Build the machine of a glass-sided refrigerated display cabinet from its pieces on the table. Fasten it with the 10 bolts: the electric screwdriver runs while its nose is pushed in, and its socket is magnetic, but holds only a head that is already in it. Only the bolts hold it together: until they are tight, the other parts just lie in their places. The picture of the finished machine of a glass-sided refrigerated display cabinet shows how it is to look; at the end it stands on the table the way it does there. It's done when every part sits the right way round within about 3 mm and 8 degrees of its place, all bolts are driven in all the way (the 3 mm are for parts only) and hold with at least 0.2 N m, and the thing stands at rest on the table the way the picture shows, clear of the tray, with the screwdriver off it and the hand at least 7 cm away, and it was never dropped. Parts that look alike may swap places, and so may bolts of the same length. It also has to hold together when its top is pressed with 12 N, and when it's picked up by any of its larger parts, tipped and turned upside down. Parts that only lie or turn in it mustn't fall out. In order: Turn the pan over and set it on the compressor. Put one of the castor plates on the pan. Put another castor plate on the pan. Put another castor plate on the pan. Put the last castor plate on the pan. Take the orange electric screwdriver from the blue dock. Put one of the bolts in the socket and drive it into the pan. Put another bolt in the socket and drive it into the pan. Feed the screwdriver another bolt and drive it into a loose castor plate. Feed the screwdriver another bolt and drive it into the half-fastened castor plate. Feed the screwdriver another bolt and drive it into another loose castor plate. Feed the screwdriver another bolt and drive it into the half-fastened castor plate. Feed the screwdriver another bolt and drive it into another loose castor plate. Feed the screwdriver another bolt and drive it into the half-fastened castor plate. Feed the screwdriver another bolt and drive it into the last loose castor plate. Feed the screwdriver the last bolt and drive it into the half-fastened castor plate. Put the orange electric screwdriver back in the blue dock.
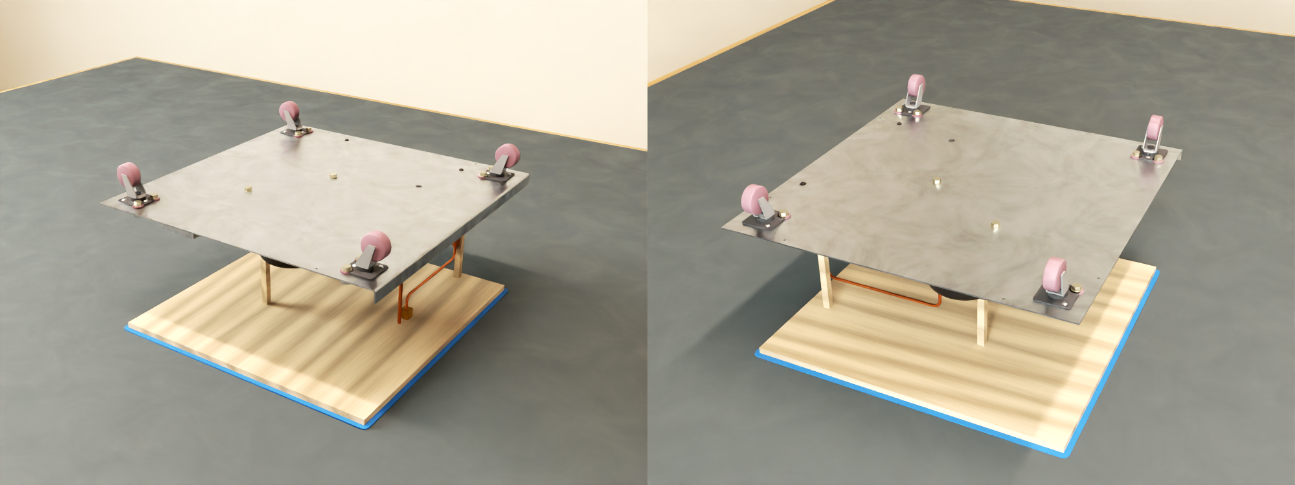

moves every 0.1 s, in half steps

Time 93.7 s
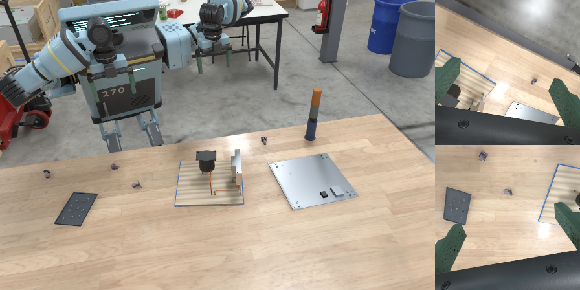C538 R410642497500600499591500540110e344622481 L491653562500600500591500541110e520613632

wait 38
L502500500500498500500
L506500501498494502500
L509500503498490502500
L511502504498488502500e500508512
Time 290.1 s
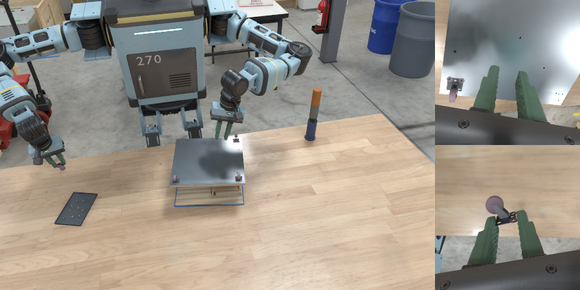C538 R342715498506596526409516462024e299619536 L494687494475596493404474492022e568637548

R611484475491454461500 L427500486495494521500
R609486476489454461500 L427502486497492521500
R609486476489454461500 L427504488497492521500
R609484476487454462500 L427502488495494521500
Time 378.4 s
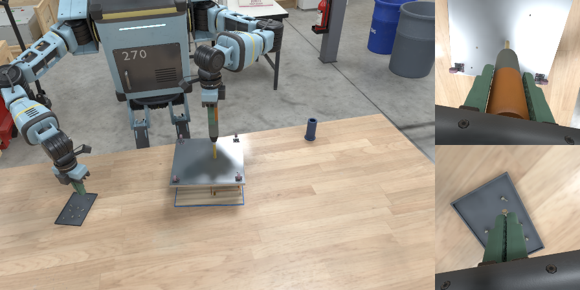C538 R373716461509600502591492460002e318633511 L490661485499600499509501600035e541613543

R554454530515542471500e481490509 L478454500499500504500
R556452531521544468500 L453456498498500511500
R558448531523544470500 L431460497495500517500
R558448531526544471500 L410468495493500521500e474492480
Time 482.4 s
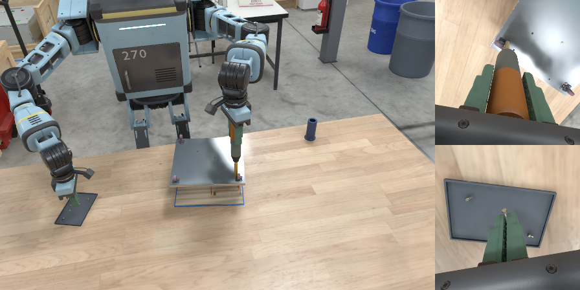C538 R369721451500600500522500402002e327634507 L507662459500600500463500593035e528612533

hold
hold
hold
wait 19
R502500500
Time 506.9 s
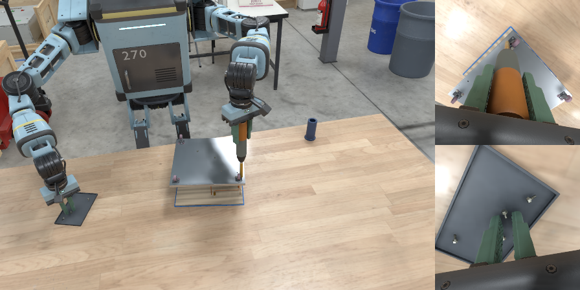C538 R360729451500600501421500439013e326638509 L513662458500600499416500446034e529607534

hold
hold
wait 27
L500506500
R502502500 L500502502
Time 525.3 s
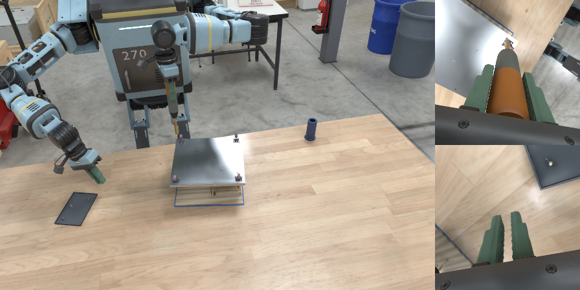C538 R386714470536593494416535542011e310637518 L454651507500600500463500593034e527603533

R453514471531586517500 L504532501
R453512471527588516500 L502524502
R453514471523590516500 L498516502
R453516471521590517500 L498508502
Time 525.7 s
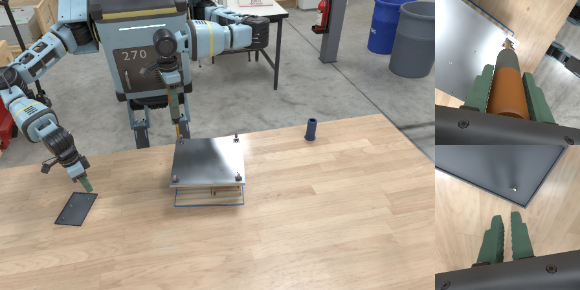C538 R376717463521598496458513590011e313637516 L455657507500600501463499593034e528606533

R453516471517590517500 L498504500
R455516471515590518500e522498486
R457518475511582516500
R464520480507570515500
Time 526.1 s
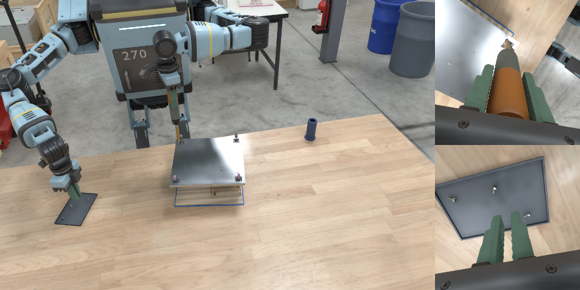C538 R366721457507600498521501598011e317637513 L455657507500600501463499593034e527606533

R471526487504552512500
R482524491501532508500
R491520495501516504500
R498516498 L500496502
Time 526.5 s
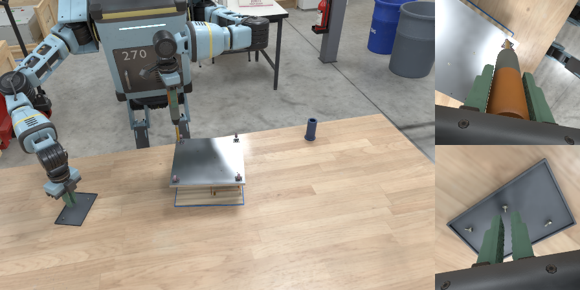C538 R362726455500600499547501588011e320640512 L455657507500600501463499593034e527607533

hold
R500502500
hold
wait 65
L500500498
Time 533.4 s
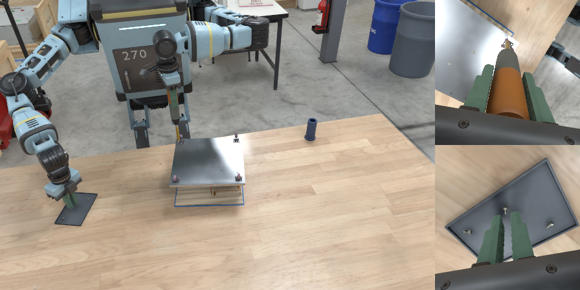C538 R362727455500600499547501588011e321641512 L455657508500600501463499593034e527606533

R498502500 L500504498
R498504500 L502506498
R498506500 L502506500
R500506502 L498502498
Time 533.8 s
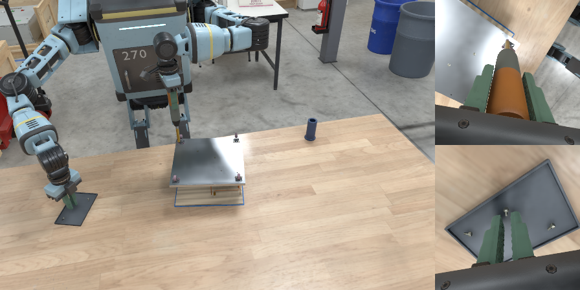C538 R362728455500600499547501588011e321641512 L455659507500600501463499593034e528607533

R500506502 L496500499
R500508500 L494500499
R500508500 L494502499
R500508500 L496502499
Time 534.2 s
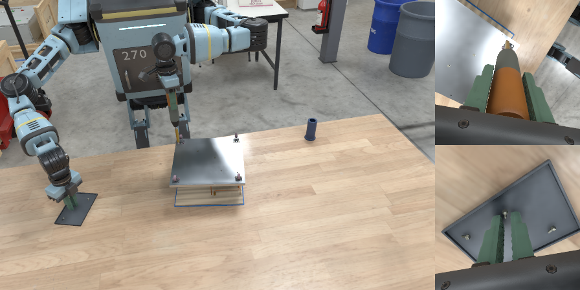C538 R362729455500600499547501588011e322642512 L454659507501600501463500593034e526607533

L502504500
L502502502
hold
L500498500
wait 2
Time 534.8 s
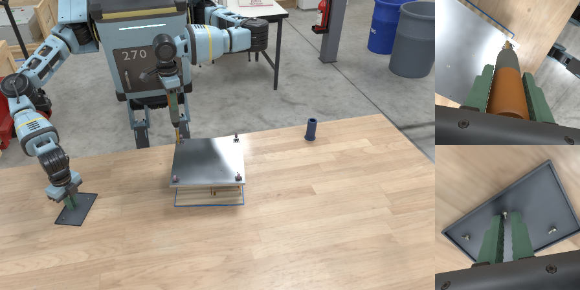C538 R362729455500600499547500588011e322642512 L454660507500600501463500593034e527608533

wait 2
L500500500
L500502500
L498506500
L498510500
R500504500500500500489 L500512500
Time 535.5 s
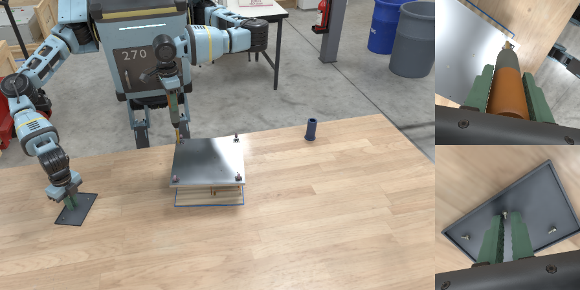C538 R362729455500600499547501588011e322642512 L454661507500600500463500593034e527608533

L500512500
L500512498
L498512498
R498504498
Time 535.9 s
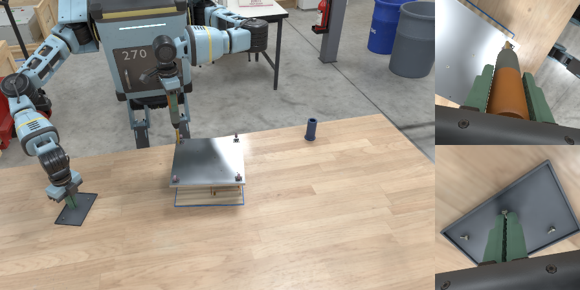C538 R362729455500600500547500588002e322642512 L454661507501600501463500593034e527609533

hold
L500512500
hold
hold
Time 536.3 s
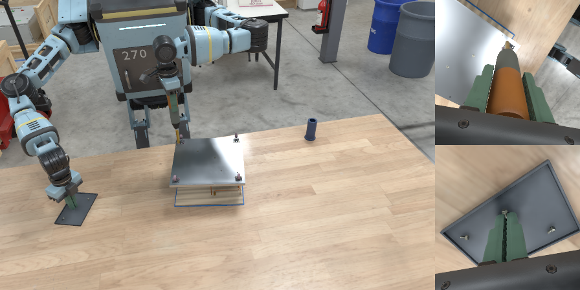C538 R362729455500600500547500588002e322642512 L454661507500600501463500593034e527609533

R498500498
R498496498
R498486498
R500474498
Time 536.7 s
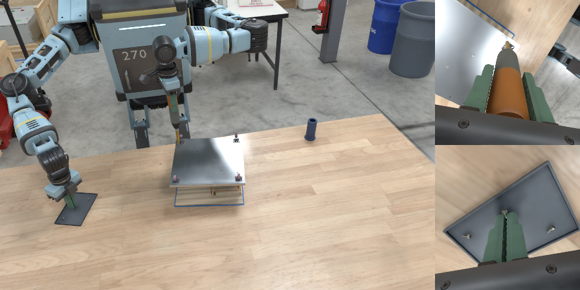C538 R362728455500600499547501588002e321641512 L454661507501600501463500593034e527609533

R500468498
R500468498 L500512500
R500474500
R500482500
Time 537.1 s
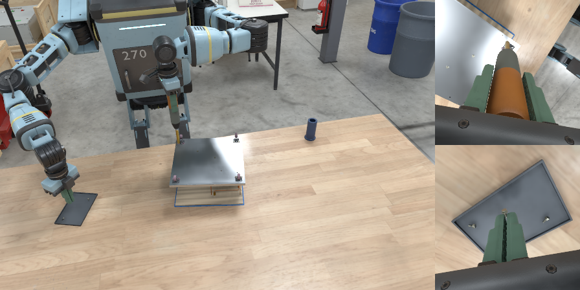C538 R361721455500600499547501588002e319638513 L454661507501600501463500593034e527609533

hold
L500512500
R500500498
hold
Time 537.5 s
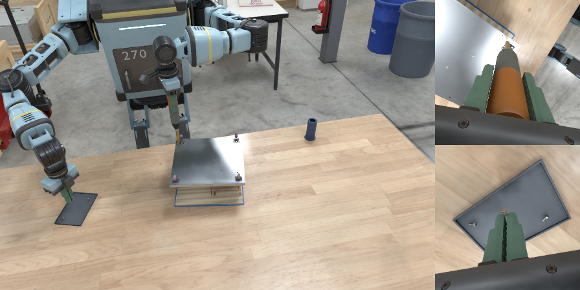C538 R361721455500600499547501588002e318638513 L454662507501600501463500593034e527609533

hold
hold
hold
L500512500
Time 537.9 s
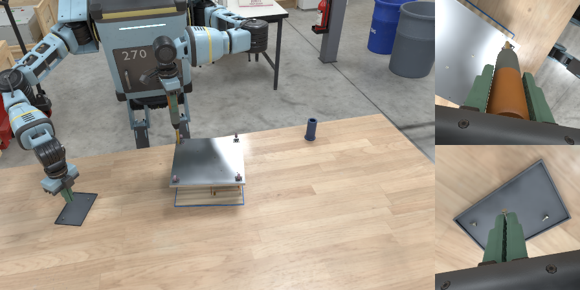C538 R361721455500600499547501588002e318638513 L454662507501600501463500593034e527609533

hold
hold
hold
hold
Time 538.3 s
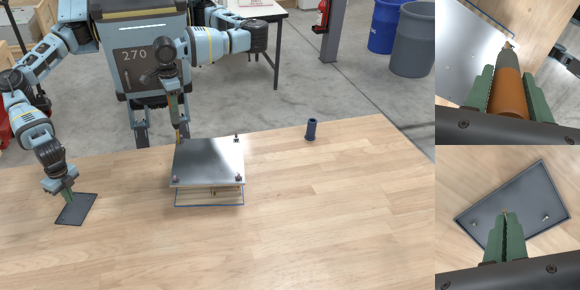C538 R362721455500600499547501588002e318638513 L454662507500600501463500593034e527609533

hold
hold
hold
hold
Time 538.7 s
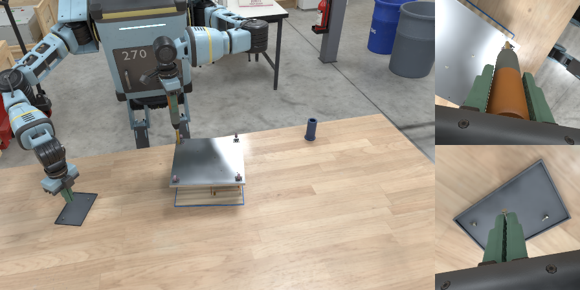C538 R362721455500600499547501588002e318638513 L454662507500600501463500593034e527609533

hold
hold
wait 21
R504498501498494498500
R511494504497484496500 L500506500
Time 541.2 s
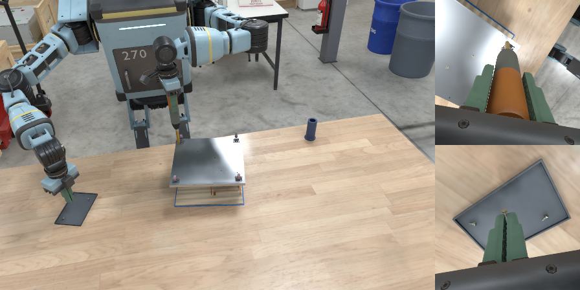C538 R362721455500600499546501589002e318638513 L454662507500600501463500593034e527609533

R524488512495464495500 L500500500
R540482520490444489500 L500492500
R549474526484428489500e474484513 L500484500
R556468533480416487500 L500476500
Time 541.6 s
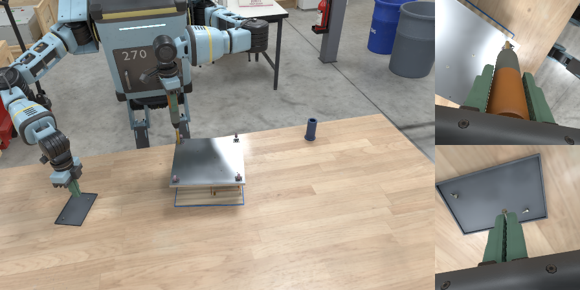C538 R369717459508599493509506599002e314636515 L455661507500600501463499593034e527609533

R561464536476410488500 L500460500
R565466540472408490500 L498458500
R563466536468410493500e485486509 L497456494500500502500
R561466534465410496500 L496454487503500504500
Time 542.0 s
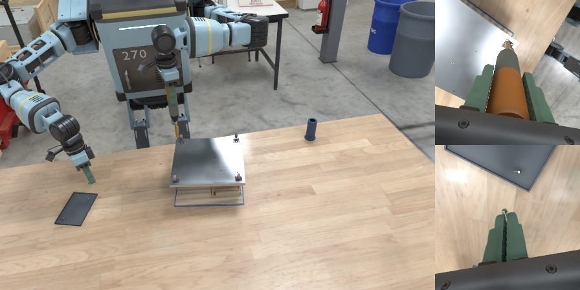C538 R383709467523596483446527580002e309633517 L454652507499600501463499593034e527604533

R562466534461410498500 L492458475506500509500
R563470536460412501500 L486468462511500514500
R562468534456414501500e496488499 L481478448513500518500
R560464533452418502500 L478484441514500522500
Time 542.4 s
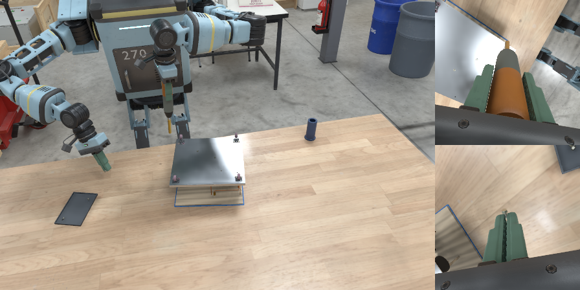C538 R397701474537589474412543519002e308631518 L451645499490599508464489593034e524604532

R561462534448420507500 L475490433514500526500
R561462536445422509500e507490491 L474492429516500526500
R563464536443424510500 L476494431516500526500
R561464534441428512500 L477494433516500524500
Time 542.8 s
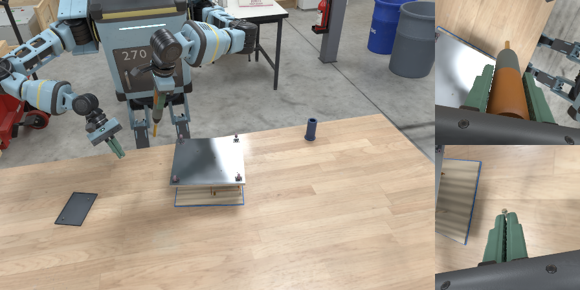C538 R410693482550579465418530451002e309629516 L446643484471594520468471590034e515608527

R554468530447440511500 L478498443512498520500
R542474523457454509500 L479502459509498517500
R529480515473470507500e514490487 L484508476506500511500
R517484507486484502500 L488508490503500506500
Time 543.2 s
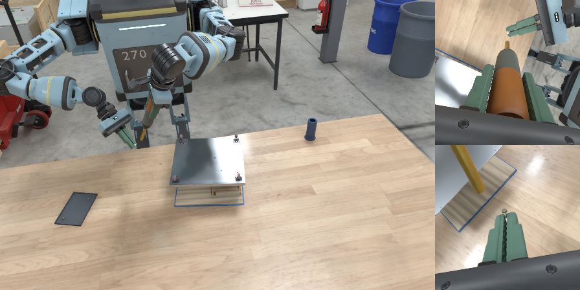C538 R419687487558571460441503420002e313628513 L442644475460587527472460587034e505611523

R508490501494494501500 L493508497
R504496499 L496506501
R502498500
hold
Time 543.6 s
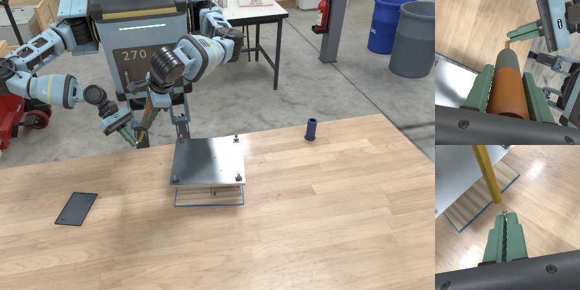C538 R421686487559570460443501418002e314628513 L441645474459587527472460587034e504611523

R500500500500500500500 L500498500
hold
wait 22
L496500501
L490502502
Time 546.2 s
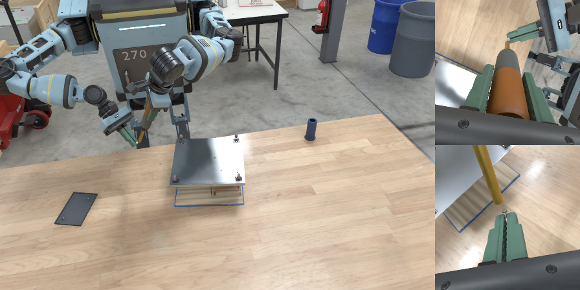C538 R421686487559570460443501418002e314628513 L440646474459587527472460587034e504611523

L488504502
R500498500 L490504502
L494502501
L498502502
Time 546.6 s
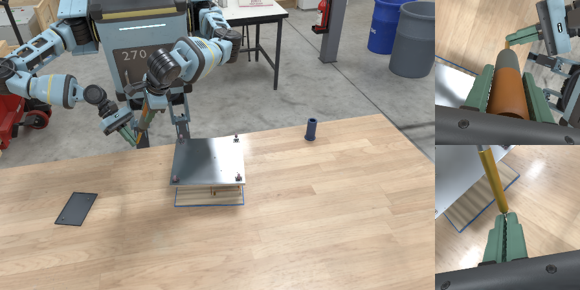C538 R421685487559570460443501418002e314627513 L438647474459587527472460587034e503612523

L499500504
L499498506
L498496502
L496496499502502502500
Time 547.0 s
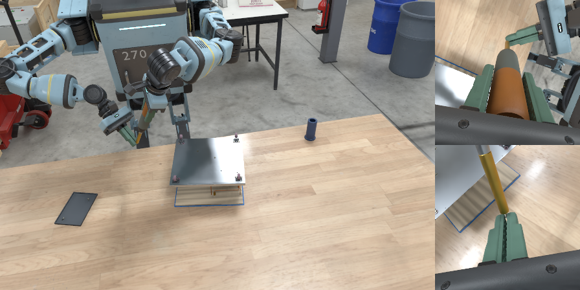C538 R421685487559570460443501418002e314627513 L438647475459587527471460587034e504612523

L497498494
L501500494502500502500
L504502497504496501500
L507500503506488497500
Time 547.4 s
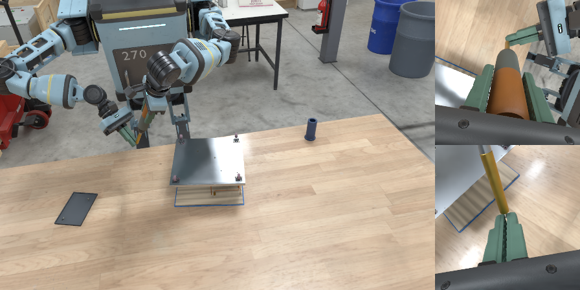C538 R421686487559570460443501418002e314627513 L438647474459587529470458586034e502612523

L505498507511474492500
L501496506520458487500
L496496503527446481500
L494496499529442481500
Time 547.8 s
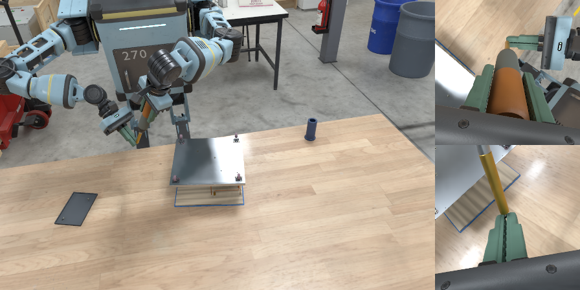C538 R421685487559570460443501418002e314627513 L438647475459587527440452563034e504612523

L498498498529442481500
L502500498529440481500
L502500500529438481500e502486502
L502498502529440481500
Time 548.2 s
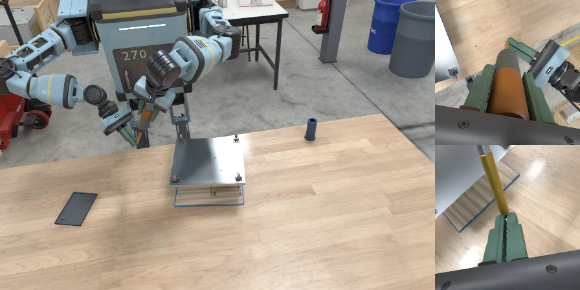C538 R421686487559570460443501418002e314627513 L438647474459587528413454519034e503609523

L500498502527440481500
L500500500529440481500
L500498500529440481500
L500498500529440481500
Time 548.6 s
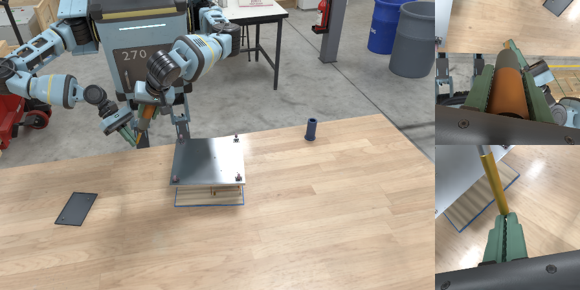C538 R421686487559570460443501418002e314627513 L438648474460587528410468470034e503607523

L500498500526446484500
L500500500520458488500
L500498502511474492500
L500498502504488497500
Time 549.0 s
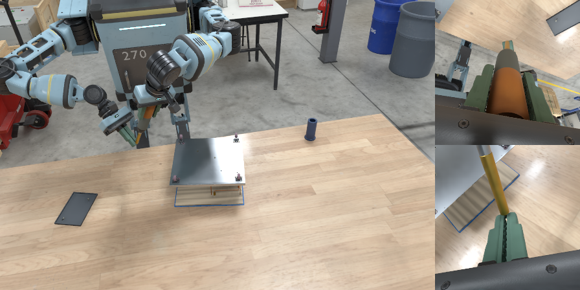C538 R421686487559570460443501418002e314627513 L438648475460587527420481444034e503606523

L500498500
hold
hold
hold
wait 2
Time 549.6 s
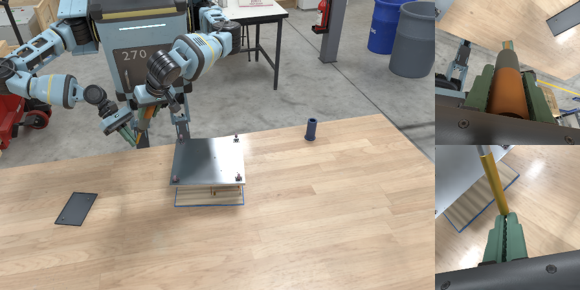C538 R421686487559570460443501418002e314627513 L438648474460587528420481443034e503606523

R500502502500500500514
R500502500500500500510
R500500500
hold
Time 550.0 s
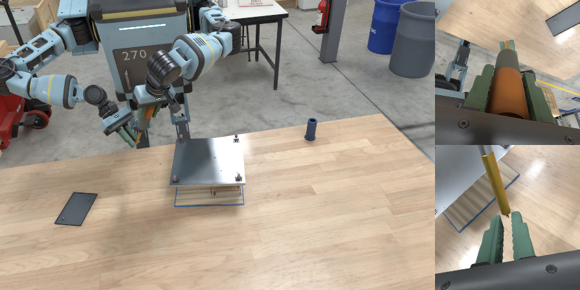C538 R421686487559570460443501418012e314628513 L438648474459587527420480443034e504606523

hold
R496502503 L502494500
R488504502498498502500 L504490499
R475510496497494507500 L507486503500500498500
R463516484494486515500 L514486510497500494500
